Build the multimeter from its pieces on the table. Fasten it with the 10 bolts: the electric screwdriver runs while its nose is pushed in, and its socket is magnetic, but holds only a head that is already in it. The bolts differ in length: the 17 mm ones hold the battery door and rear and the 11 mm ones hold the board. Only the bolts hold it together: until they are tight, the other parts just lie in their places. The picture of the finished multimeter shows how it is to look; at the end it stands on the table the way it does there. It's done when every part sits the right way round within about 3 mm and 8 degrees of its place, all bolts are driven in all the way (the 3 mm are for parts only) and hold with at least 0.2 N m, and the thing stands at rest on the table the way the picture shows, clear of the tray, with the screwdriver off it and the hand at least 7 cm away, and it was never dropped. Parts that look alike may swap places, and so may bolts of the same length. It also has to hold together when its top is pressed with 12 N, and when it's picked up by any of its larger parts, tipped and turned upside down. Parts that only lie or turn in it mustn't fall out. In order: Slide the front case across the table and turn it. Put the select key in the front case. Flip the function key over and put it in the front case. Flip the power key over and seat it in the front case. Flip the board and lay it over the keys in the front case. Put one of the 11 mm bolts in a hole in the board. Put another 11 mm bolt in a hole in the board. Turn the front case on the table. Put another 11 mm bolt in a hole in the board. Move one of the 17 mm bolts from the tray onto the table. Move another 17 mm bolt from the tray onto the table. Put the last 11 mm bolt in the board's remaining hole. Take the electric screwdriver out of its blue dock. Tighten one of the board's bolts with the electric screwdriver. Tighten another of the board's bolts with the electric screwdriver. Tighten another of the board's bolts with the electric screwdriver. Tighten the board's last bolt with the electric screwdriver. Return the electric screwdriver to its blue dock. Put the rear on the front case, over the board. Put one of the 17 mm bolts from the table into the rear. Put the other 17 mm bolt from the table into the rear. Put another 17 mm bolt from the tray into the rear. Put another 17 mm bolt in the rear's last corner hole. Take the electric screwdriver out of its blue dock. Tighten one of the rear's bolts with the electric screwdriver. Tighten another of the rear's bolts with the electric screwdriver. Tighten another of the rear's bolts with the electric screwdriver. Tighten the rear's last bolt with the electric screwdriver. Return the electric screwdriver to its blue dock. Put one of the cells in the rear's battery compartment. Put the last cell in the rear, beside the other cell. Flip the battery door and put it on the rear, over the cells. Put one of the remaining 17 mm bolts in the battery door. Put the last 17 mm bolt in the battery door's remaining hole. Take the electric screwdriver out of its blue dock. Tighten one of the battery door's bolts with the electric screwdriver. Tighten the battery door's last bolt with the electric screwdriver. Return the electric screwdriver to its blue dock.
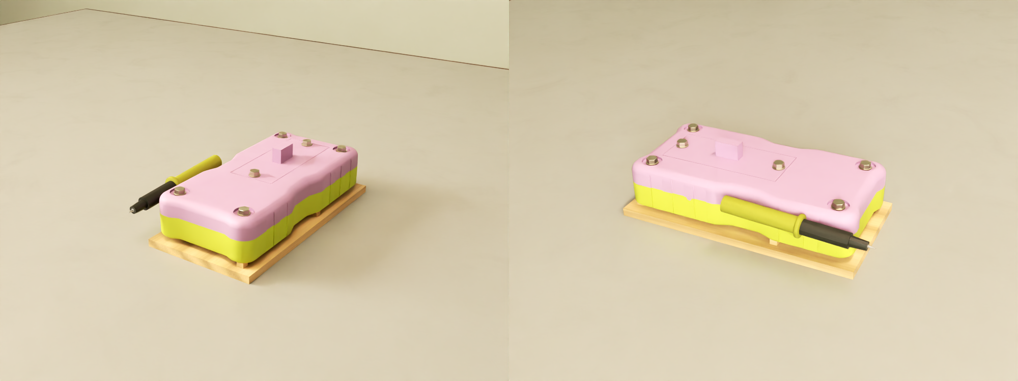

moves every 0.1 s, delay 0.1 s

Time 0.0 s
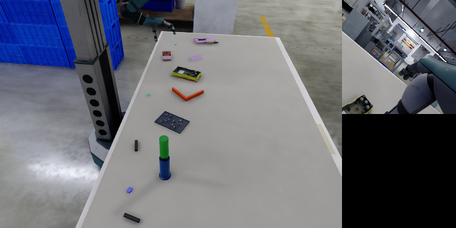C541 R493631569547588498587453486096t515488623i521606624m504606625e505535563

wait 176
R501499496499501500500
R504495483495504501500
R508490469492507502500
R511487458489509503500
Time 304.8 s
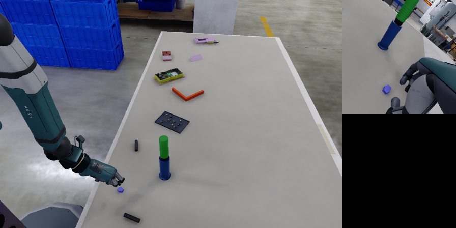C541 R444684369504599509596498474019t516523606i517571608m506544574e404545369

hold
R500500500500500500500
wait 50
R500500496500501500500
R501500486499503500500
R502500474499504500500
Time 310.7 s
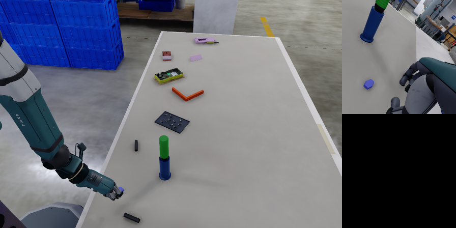C541 R444684355503600508593500464019t516523606i517571608m506544574e402544361

R502500458497505501500
R501500465498505501500
R500500479
hold
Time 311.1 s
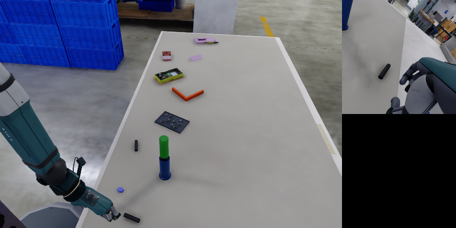C541 R445684338502600505590500457019t516523606i517571608m506544574e399545352

hold
hold
hold
B507500500
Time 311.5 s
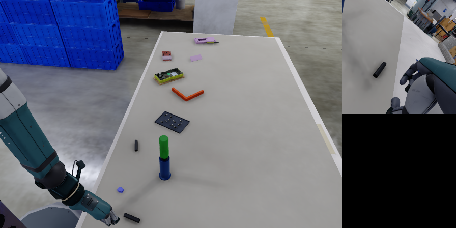C541 R445684336502600504590500456019t516523606i517571608m506544574e399545351

B521500500
B537500501
B548500501
R500500502 B553500501
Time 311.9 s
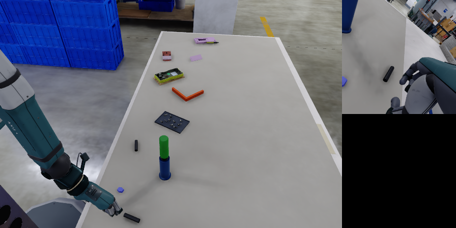C541 R447684347502600504590500456019t516523606i517571608m506544574e400545359

B550500501
B540500502
B524500501
hold
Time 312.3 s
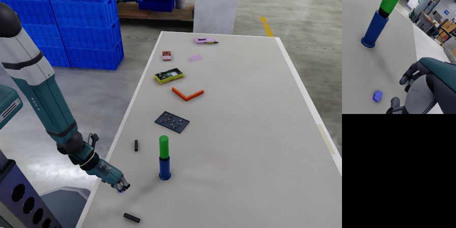C541 R450684366502600504590500456019t516523606i517571608m506544574e403545379

R500500497
hold
hold
R500499501
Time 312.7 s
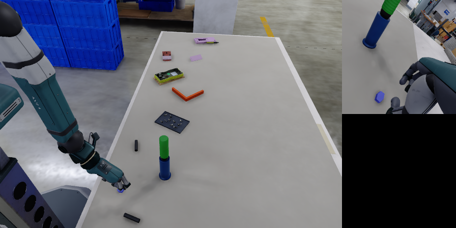C541 R450684366502600504590500456019t516523606i517571608m506544574e403545381

hold
hold
hold
hold
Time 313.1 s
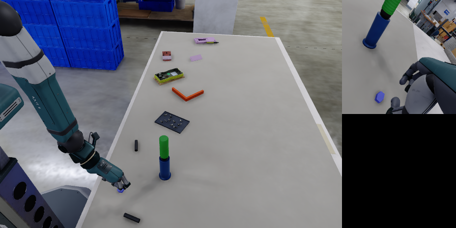C541 R450684366502600504590500456019t516523606i517571608m506544574e403545381

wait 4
R500502500
R501511502
R502521505501500500500
R502528506
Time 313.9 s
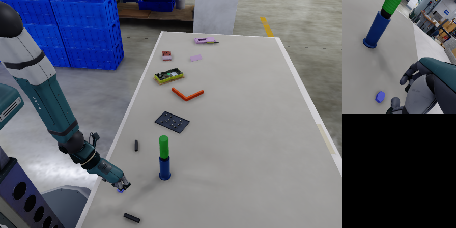C541 R450685366502600504590500456019t516523606i517571608m506544574e404547380

R501530505501501499500
R500525503
R500517502
R500508501
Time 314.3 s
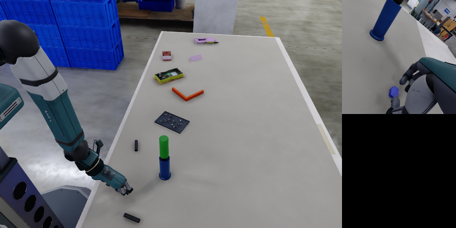C541 R450696368503600506590500456019t516523606i517571608m506544574e409557380

hold
hold
Rt501504500i500495500
hold
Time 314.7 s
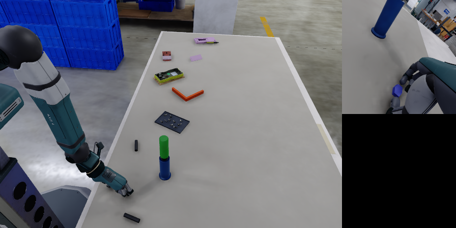C541 R451699369503600506590500456019t516523606i517571607m506544574e410559379

hold
Rt501503501i501496501
Ri501496501
Ri500495500
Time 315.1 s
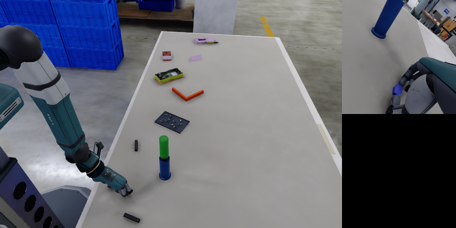C541 R450698369503600506590500456012t517527606i518565608m506544574e410559379

Rt500503500i500495500
Rt500501500i500499500
Rt500503498i500497498m500500499
Rt500506497i501494497m500500497
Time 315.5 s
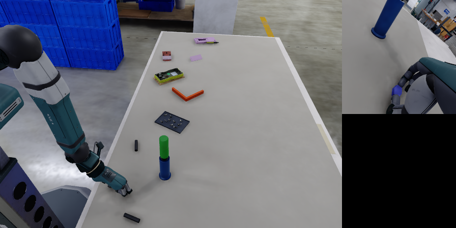C541 R451698369503600506590500456010t517528607i518563608m506543574e410559379

Rt501508497i502491496
Rm500500497
R500500500t500506497i501492496m500500497
R501495500499498501500t500505497i501493497m500500497
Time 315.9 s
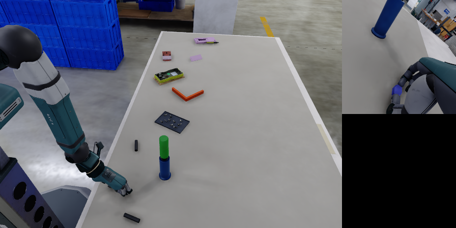C541 R450698369503600506590500456010t518529607i518563608m506544570e410559379

R500490501497496501500t500504498i501494498m500500497
R500490501494491502500t500503498i501495498m500500497
R500494501492487503500m500500497
R500496501490485503500t500502498m500500497
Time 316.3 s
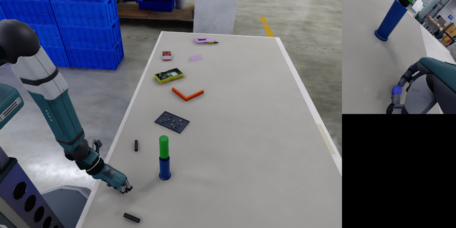C541 R450695369500600500593500464010t518529607i518563608m506544566e409556380

R500496501489484503500i500496498m500501498
R499497501489484502500
R498498501488485501500t499501499
R498499502488485500500m500500501
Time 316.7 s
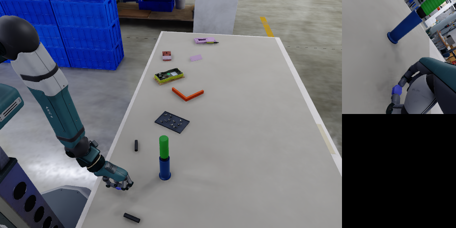C541 R450694368498599486599499483010t518529607i518564608m506544564e409554382

R498499502488485499500
R499499502487485499500
R498499502487485499500m500500501
R498500502487485500500
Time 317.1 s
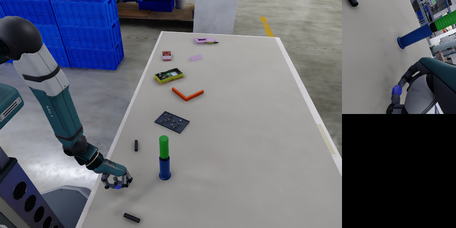C541 R450693368504595469600498505010t518529607i518563608m506544565e410555383

R498500501487486499500
R498500501486487497500
R497500501486488495500
R496500502485488495500
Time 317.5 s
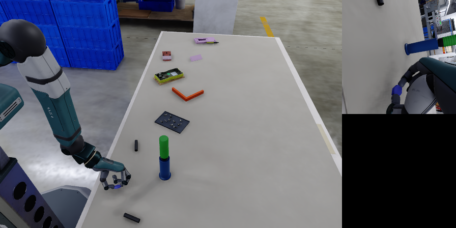C541 R449693368515586451596499528010t518529607i518563608m506544565e411557384

R496500502485489494500
R497501501485489494500
R497502501485490494500
R497501501484491492500m500500501
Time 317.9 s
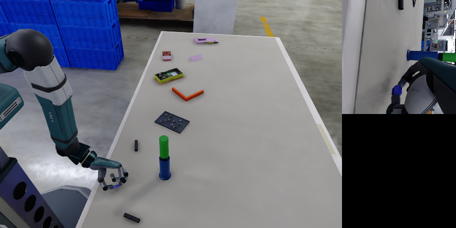C541 R448692368528574439591499541010t517529607i518563608m506544565e413563384

R497501501484492491500
R497501501484493490500
R498501501484494490500
R498502500484494490500
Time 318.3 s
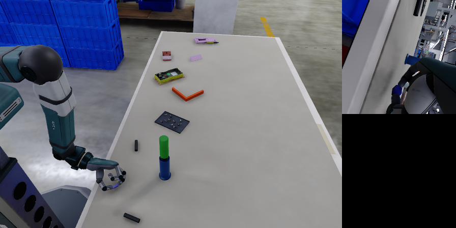C541 R448692368546551427585499553010t517529607i518563608m506544566e416573385

R499502500484495489500
R499503501484496488500
R499504501484497488500
R499504501485498489500
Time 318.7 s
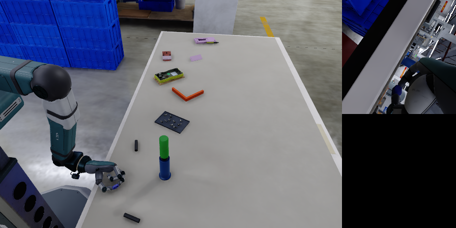C541 R448692368556529422581500558010t517529607i518563608m506544566e418587385

R499503501487498490500i500497499
R498502502492499494500t500500499i500499500
R497500503t500499500i500501500
R497498503t500496501i500503500
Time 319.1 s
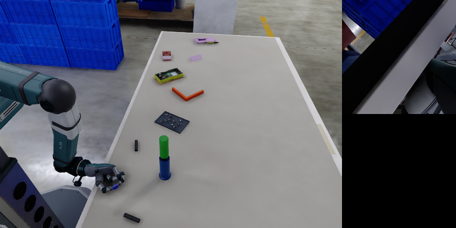C541 R447692369560508421580500560011t517528606i518563608m506544566e417599386

R497496503500499500500t499494501i499506500
Rt499494501i499508500m500499504
Rt499496499m500499505
Rm500500505
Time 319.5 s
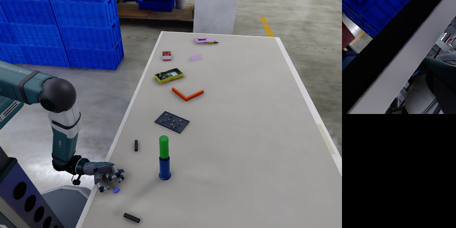C541 R447691370561508421579500561019t517523607i517569608m506544567e418598386

Rm500500504
hold
R500498500
R500491500503500501500m500500501
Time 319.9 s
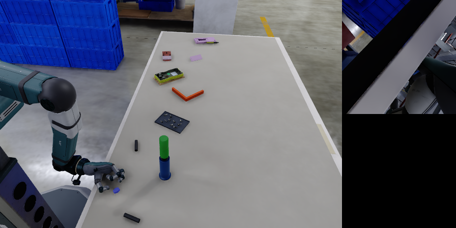C541 R447691370561508421579500561022t516521606i517572608m506543573e418598386

R500485501507501503500
R500487501512501505500
R500492500516502506500t500501500
R500495499517503507500
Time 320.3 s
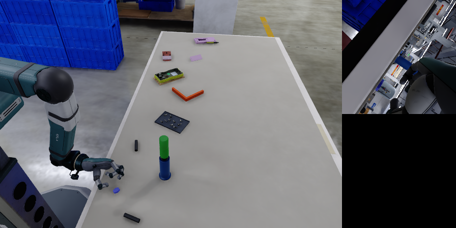C541 R447687370559520422580496560022t516521606i517572608m506543574e418590386

R500495499517504507500
R500495500517505507500
R500496500517505507500i500498499
R500496499517506508500i500499499
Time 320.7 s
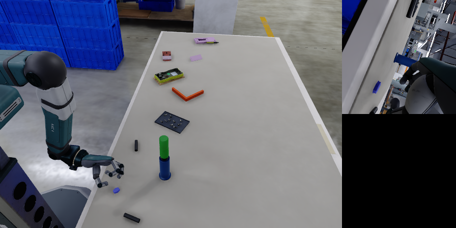C541 R446686370553542426583491554021t516522606i517572608m506543574e417578385

R500496499517507508500
R500496499517507507500
R501496499516508507500i500499500
R501496499516508507500t500501500i500500501
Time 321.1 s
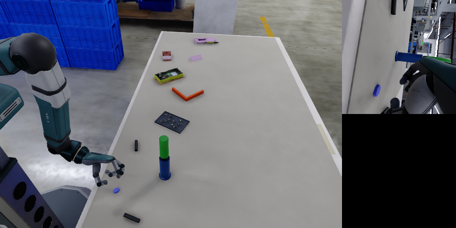C541 R446685370539566436590487542020t516522606i517571607m506543574e414566385

R501496499515508507500
R501496499515509507500
R502496499515510508500i500499499
R502497499515510508500
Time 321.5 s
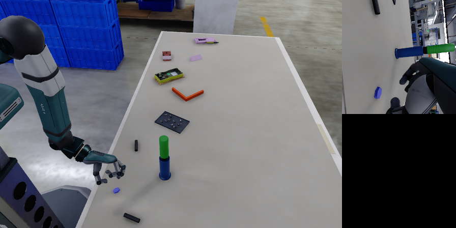C541 R445685370525582448595489528020t516523606i517571608m506543574e411555385

R501497499514511507500
R501497499514511507500
R501497498513511507500
R501497498511510507500
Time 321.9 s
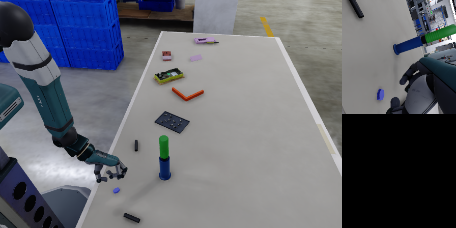C541 R445684370511592462599494513019t516523606i517570607m506543574e407548385

R501498499508508505500
R500499500505504503500
hold
R500500500500500500500
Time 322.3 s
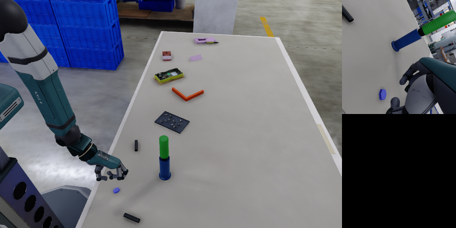C541 R445684370500596473600500501019t516523606i517570607m506543574e405545385

hold
R500500500
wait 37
R500500499501502500500
R500502497504506499500
R501504496507511498500t500501500i500499500
R501505495509514498500t501503499i501497499m500500498
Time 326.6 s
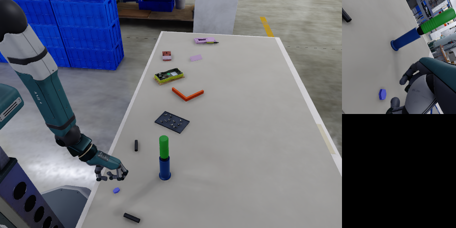C541 R445684370500597475600499498019t516523606i517570607m506543574e404545384

R500505494510515498500t501505499i501495499m500500497
R499505493510515498500t501500501i500500501m500500501
R499505493510516498500t500499501m500500502
R500506494510516497500
